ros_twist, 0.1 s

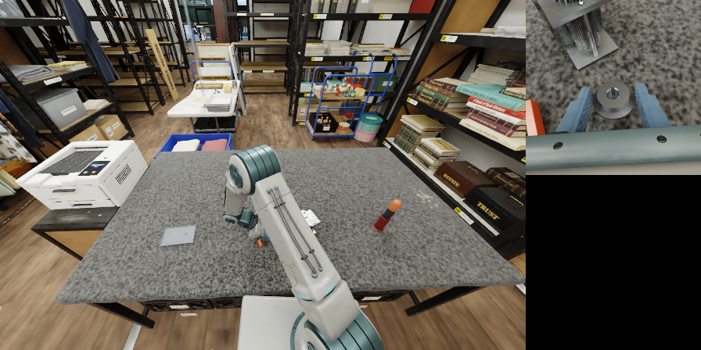R 428 115 50, -2 -76 -65, -100 2 0, 49. Base. Camera 8 153 764, 75 2 -66, 3 -100 0

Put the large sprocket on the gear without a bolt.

twist: {linear: {x: 0.110, y: -0.002, z: 0.037}, angular: {x: 1.03, y: 0.00, z: 0.08}}
gripper: {position: 0.043}
cmd_vel: {linear: {x: 0.000, y: 0.000}, angular: {z: 0.00}}
